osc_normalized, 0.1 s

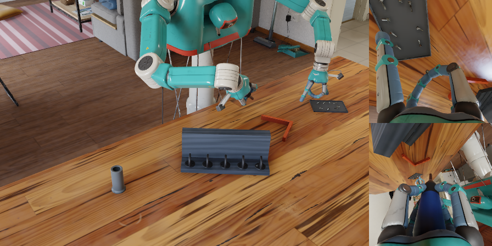R 461 -264 1023, -26 75 -61, -59 38 71, 28, tips 0 -20 123, 20 0 123, 0 21 123, -22 0 122. L 473 210 824, 6 -16 -99, 99 -10 8, 0, tips 0 4 110, 90 0 114, 0 -5 110, -86 0 117. Base. Camera 1241 -1269 1702, -62 57 -54, 68 73 0

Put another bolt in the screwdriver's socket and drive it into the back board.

[-0.009, 0.025, -0.017, 0.000, 0.000, 0.000, 0.79, 0.000, 0.000, 0.000, 0.000, 0.000, 0.000, 0.000, 0.000, 0.000, 0.000, 0.000, 0.000, -0.023, -0.111, 0.032, -0.039, -0.086, -0.233, 1.00, 0.000, 0.000, 0.000, 0.000, 0.000, 0.000, 0.000, 0.000, 0.000, 0.000, 0.000, 0.000, 0.000, 0.000, 0.000]
